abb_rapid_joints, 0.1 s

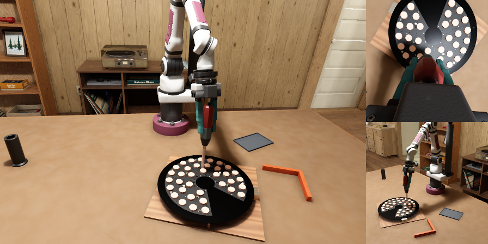R joints -11 7 125 -10 38 -8, 352 67 183, 26 4 -97, 18 -98 0, 32. Camera 951 -117 520, -88 16 -46, 16 99 4
MoveAbsJ [-11.1,7.3,125.1,-10.4,37.9,-8.2], vmax, fine, tool0;
g_MoveTo 32.1;

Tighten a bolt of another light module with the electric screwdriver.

MoveAbsJ [-11.1,7.1,125.0,-10.4,38.1,-8.3], vmax, fine, tool0;
g_MoveTo 19.8;
